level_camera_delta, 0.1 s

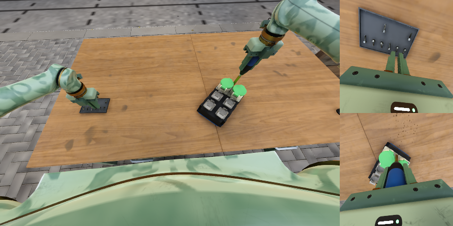R 355 369 428, -2 100 2, 100 2 9, 36. L -392 518 305, 0 100 0, 100 0 8, 9. Base. Camera 563, 0 89 45, 100 0 0

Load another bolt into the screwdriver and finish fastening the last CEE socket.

R500499500500500500490 L500500500500500500501 B500500500
